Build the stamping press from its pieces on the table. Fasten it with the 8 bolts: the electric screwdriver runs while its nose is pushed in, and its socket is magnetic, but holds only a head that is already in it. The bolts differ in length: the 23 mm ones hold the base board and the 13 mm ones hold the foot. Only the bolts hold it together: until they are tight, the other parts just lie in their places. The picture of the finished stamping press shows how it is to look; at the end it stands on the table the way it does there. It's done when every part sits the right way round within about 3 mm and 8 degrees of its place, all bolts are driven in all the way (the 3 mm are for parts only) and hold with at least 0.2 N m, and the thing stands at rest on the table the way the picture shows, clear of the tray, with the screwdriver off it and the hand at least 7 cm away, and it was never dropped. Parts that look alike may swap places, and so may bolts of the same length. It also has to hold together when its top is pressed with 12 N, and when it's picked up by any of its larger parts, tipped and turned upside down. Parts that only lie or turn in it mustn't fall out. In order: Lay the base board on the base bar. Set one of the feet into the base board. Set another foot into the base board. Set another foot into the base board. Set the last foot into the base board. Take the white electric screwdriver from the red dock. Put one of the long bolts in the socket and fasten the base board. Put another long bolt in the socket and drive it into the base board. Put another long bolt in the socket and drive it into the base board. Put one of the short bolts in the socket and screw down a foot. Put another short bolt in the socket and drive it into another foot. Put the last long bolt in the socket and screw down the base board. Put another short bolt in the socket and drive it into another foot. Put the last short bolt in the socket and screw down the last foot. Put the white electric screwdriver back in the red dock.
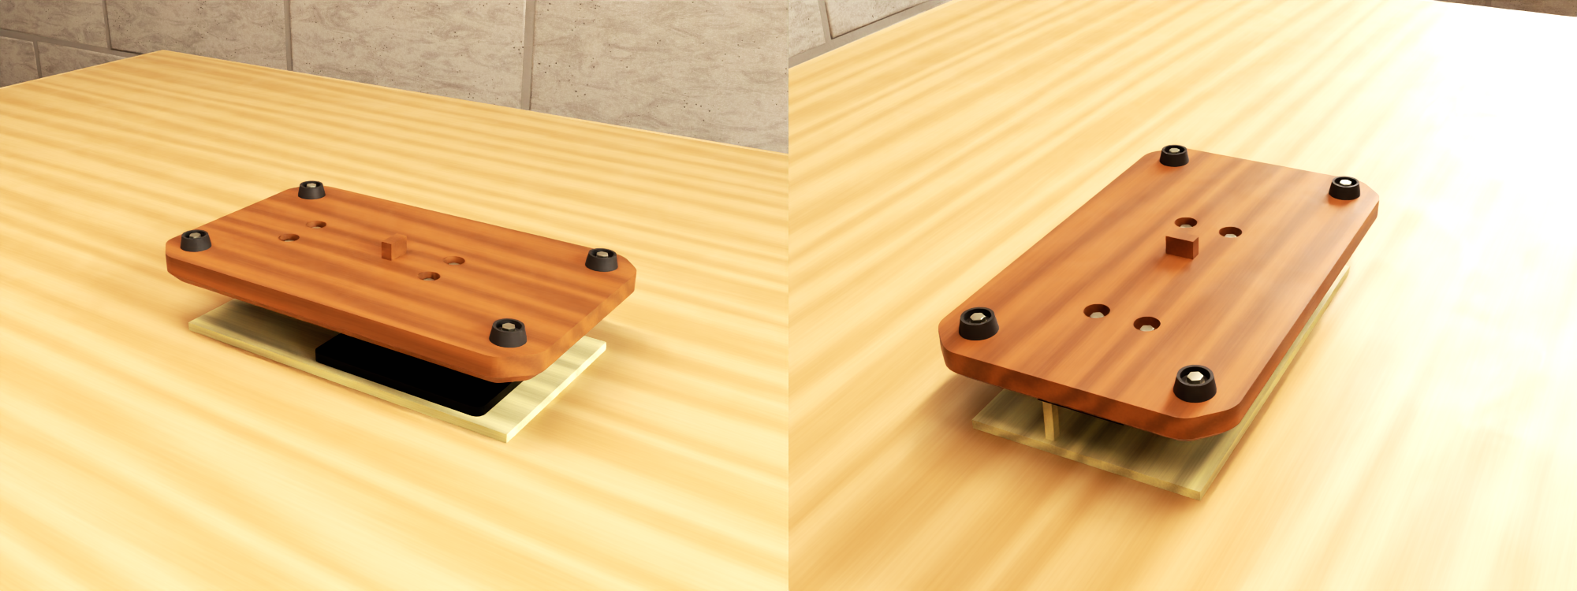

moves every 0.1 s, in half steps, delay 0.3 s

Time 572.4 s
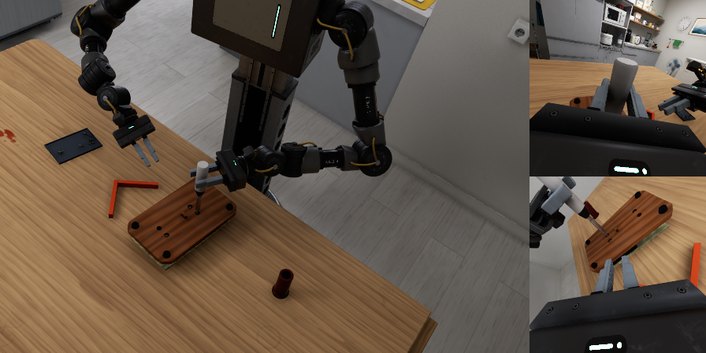C547 R472781501562549438421535449016e407743602 L502760473410504456456500590030e627754512

hold
hold
hold
hold
L500500500
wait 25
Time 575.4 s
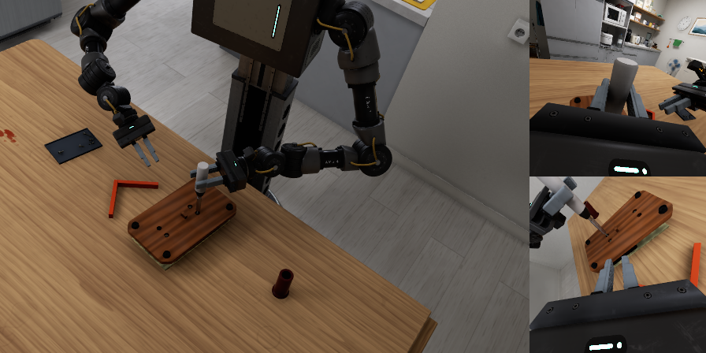C547 R472781501562549438421535449016e407743602 L502760473410504456456500590030e627754512

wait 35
R497500502502500496500
R487504505508502491500 L500504500
R471510510518506480503 L500508500
R452516516529508467500 L500512500
R432524523538508457500 L500512500
R416530530546506455495 L500512500
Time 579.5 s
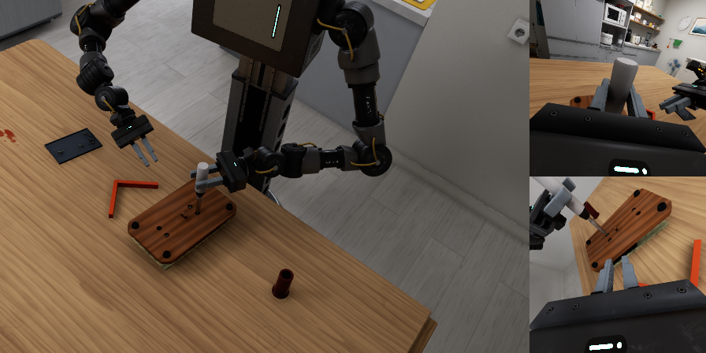C547 R470781502563549440423540451016e407743603 L502761473410504456456500590030e627754512

R405532536551506457500 L500512500
R402530538551504464500 L501510502
R400530539551502473500 L501510502
R400530539551502484500 L503512501
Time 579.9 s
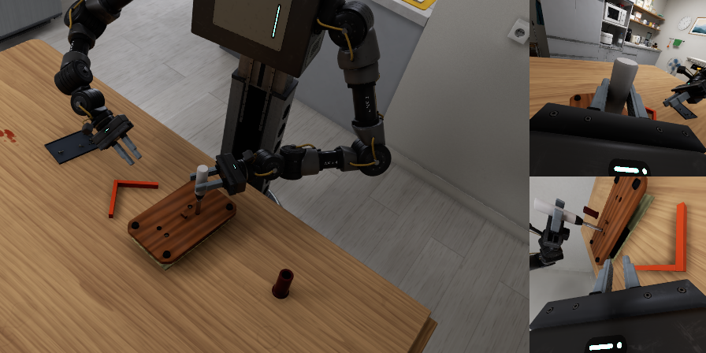C547 R456786507573545449436571471016e403739603 L502763472410504456456500590030e626754513

R400530539551502496500 L503512501
R398534539550504510500 L503512501
R397534537548506523500e468444461
R400536539548510539500
